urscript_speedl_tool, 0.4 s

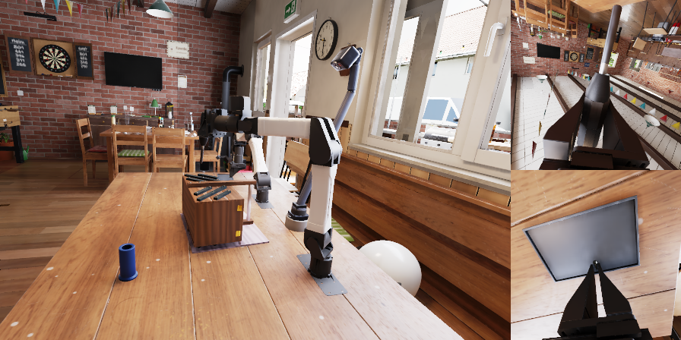R -128 468 1676, -1 100 0, -16 0 99, 9. L -190 128 1021, -79 5 61, -61 1 -79, 34. Camera 483, 2 24 97, 100 -7 0

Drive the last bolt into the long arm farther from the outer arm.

speedl(in_tool([0.000, 0.000, 0.000, 0.00, 0.00, 0.00]), a=5) # right
rq_move(243) # right
speedl(in_tool([0.000, 0.000, 0.000, 0.00, 0.00, 0.00]), a=5) # left
rq_move(178) # left
